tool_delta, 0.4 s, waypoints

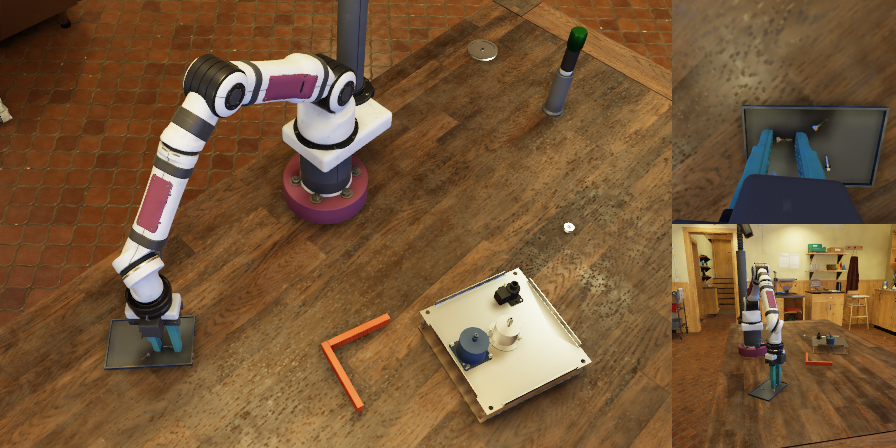R -270 1105 583, 0 100 0, -100 0 2, 23. Camera 1880, 1 79 61, 100 -2 0

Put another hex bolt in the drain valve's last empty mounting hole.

R500500492499498495500
